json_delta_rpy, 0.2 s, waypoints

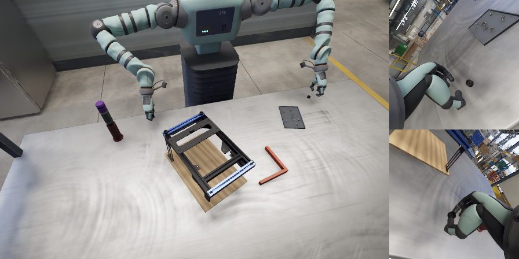R 422 -385 43, 0 0 -100, 97 -26 0, 5, tips 15 25 91, 15 50 92, 6 36 59. L 430 477 26, 0 0 -100, -100 0 0, 16, tips 14 -19 91, 14 -59 92, 6 -37 62. Base. Camera 1114 -291 744, -63 10 -77, 20 98 -4

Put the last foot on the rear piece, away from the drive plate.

{"right": {"position": {"x": 0.0, "y": -0.1, "z": 0.0}, "rotation": {"roll": 0.1, "pitch": 0.0, "yaw": 0.0}, "grip": 0.04, "thumb": {"thumb_x": -0.4, "thumb_y": 1.1, "thumb_z": -1.2}, "index": {"index_x": 0.0, "index_y": -2.6, "index_z": -1.1}, "middle": {"middle_x": 0.0, "middle_y": 0.0, "middle_z": 0.6}}, "left": {"position": {"x": 0.5, "y": -8.3, "z": -5.5}, "rotation": {"roll": 0.1, "pitch": 0.0, "yaw": -0.1}, "thumb": {"thumb_x": 0.1, "thumb_y": 0.2, "thumb_z": 0.0}, "middle": {"middle_x": 0.0, "middle_y": 0.0, "middle_z": -0.7}}, "base": {"forward": 0.0, "left": 0.2, "turn_left": 0.0}}
